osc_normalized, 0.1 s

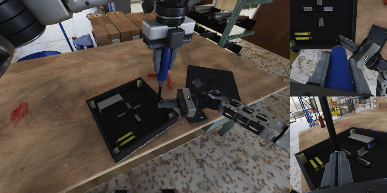R 422 -69 880, 0 99 -11, 100 0 0, 2. L 424 -59 1057, 0 1 -100, 34 -94 0, 31. Base. Head -1 48. Camera 119 -1 1266, 67 -1 -75, -1 -100 0

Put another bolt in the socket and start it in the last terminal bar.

[0.000, 0.000, 0.000, 0.000, 0.000, 0.000, 1.00, 0.001, 0.000, -0.017, 0.000, 0.000, 0.000, 0.99, 0.000, 0.000, 0.000, 0.000, 0.000]
